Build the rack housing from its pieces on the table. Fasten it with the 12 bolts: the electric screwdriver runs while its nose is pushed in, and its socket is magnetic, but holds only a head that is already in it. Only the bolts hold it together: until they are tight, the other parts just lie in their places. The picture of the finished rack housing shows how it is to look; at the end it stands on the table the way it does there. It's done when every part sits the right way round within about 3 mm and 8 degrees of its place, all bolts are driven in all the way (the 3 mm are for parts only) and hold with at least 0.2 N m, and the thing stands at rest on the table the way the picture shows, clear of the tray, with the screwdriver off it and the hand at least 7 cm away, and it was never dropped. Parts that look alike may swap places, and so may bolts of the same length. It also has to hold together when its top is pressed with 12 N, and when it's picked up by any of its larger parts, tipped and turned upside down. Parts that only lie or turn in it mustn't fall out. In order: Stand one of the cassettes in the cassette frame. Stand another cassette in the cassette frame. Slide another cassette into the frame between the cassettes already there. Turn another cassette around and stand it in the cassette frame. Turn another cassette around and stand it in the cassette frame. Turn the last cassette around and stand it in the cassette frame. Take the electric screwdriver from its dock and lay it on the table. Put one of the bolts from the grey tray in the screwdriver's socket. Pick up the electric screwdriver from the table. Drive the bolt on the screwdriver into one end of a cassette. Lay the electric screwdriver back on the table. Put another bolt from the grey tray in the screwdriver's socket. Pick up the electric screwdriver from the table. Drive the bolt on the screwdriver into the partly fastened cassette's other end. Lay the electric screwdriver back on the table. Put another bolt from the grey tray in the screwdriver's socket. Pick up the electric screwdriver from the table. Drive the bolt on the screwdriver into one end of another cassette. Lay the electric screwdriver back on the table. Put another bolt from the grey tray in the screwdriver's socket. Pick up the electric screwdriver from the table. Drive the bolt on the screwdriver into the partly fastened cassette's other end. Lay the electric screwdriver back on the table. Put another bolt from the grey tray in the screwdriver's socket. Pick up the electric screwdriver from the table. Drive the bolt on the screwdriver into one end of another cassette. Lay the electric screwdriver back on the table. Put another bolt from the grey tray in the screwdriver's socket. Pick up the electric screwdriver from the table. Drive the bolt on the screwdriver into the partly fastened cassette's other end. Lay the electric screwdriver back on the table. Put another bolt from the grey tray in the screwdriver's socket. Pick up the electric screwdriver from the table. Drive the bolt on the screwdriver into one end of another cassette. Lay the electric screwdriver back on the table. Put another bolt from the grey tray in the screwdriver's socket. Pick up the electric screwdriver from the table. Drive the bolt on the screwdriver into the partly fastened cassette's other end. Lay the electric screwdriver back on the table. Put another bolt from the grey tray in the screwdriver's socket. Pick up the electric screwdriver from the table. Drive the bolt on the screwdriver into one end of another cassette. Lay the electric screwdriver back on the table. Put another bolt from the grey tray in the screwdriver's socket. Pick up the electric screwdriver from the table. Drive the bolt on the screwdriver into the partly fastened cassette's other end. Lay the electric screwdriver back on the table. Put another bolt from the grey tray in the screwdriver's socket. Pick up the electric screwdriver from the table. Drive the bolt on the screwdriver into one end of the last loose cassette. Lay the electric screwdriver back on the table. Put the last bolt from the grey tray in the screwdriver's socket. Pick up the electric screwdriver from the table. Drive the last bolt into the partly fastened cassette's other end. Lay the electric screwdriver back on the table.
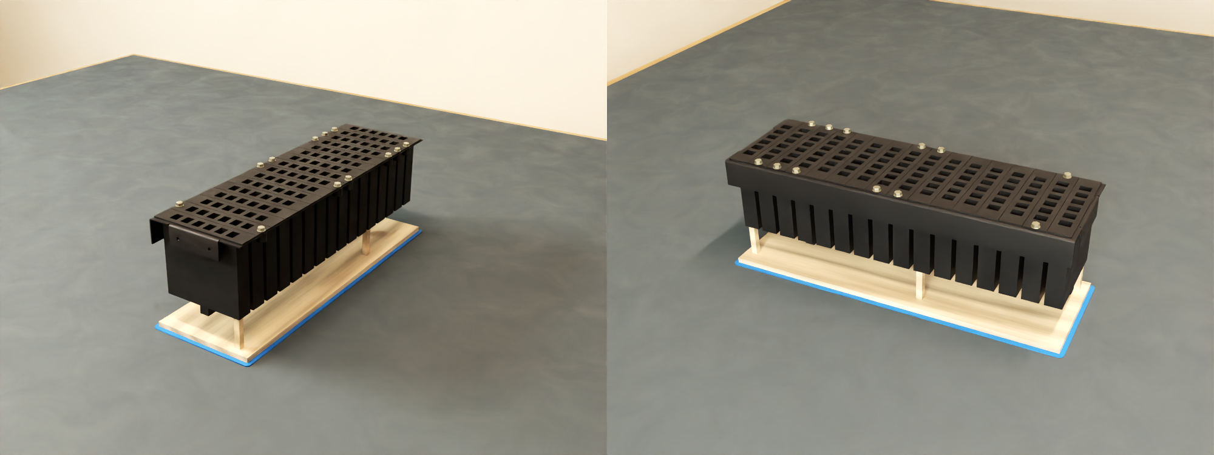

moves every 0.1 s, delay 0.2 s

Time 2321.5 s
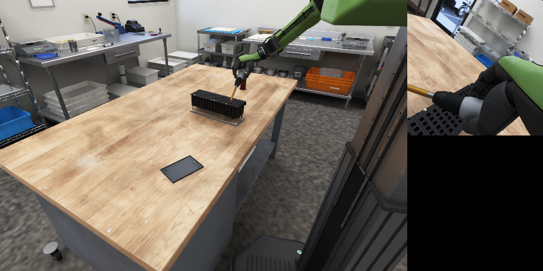C533 R545593534470595502407470520027t515523624i524566625m507564625r490544556e613506487

hold
Rt503522494
hold
B500500502
